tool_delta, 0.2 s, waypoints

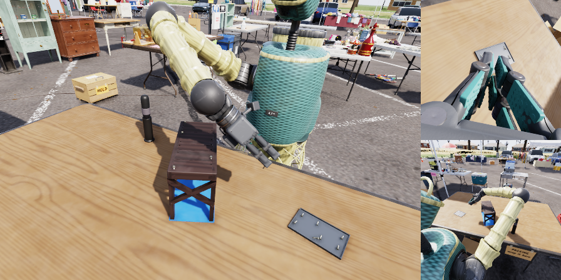R 175 359 505, 75 66 -12, 10 -28 -95, 6. Base. Camera 564, 3 53 85, 100 -5 0

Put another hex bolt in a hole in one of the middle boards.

R492481449493522518494 B500500500
